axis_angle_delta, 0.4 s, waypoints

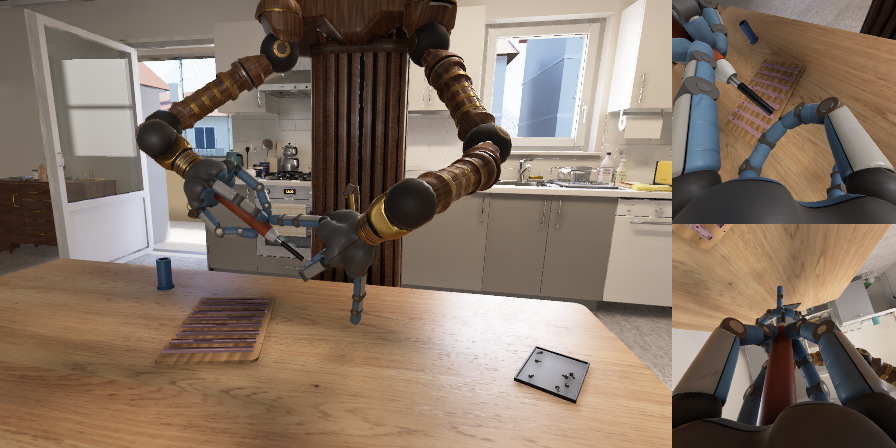R 636 -86 252, 0 81 -59, -43 54 73, 20, tips 0 -25 178, 20 -7 178, 8 15 176, -15 11 173. L 636 24 163, -42 -72 -56, -91 32 27, 0, tips 0 8 162, 122 1 175, 0 -7 162, -143 0 160. Base. Camera 1362 241 408, -96 -21 -20, -22 98 1

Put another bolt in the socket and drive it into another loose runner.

right position: -0.1 0.7 -0.3; rotation: -0.90 0.23 0.37 0.6; gripper: 0.6; thumb: 0.0 2.8 -1.8; index: -4.2 0.7 -3.1; middle: -0.8 -3.7 -2.9; ring: 3.1 -1.0 -2.2
left position: -0.2 0.5 -0.6; rotation: 0.84 -0.32 -0.45 1.5; thumb: 0.0 0.0 0.0; index: 2.0 0.0 -1.5; middle: 0.0 0.0 0.0; ring: 0.1 0.0 0.1
base: 0.0 0.0 0.0
